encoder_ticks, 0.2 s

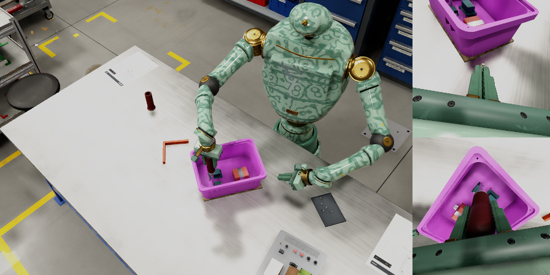R joints 82 22 -65 57 112 -121 -113, 614 -205 192, -3 3 -100, 8 -100 -3, 35. L joints 48 38 -60 86 124 -62 124, 478 73 83, 0 -84 -54, -100 1 0, 2. Torso joints 323. Base. Camera 1448 302 1521, -55 -34 -76, -47 88 -6
2982,2298,1308,2695,3317,670,767,35,2589,2477,1366,3023,3456,1344,3456,2,323,0,0,2048

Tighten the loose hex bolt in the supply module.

2983,2298,1308,2695,3317,670,767,22,2589,2477,1366,3023,3457,1344,3456,0,323,0,0,2048
